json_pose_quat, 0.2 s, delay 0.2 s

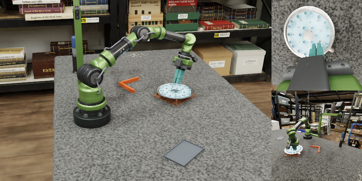R 467 190 830, -30 -20 -93, -56 83 0, 6. Camera -90 -1337 1534, 19 88 -43, 98 -21 1
{"arm": {"position": [0.467, 0.190, 0.830], "rotation": [0.175, 0.287, -0.940, 0.051], "gripper": 0.006}}

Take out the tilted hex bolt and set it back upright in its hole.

{"arm": {"position": [0.474, 0.145, 0.863], "rotation": [0.162, 0.339, -0.925, 0.059]}}
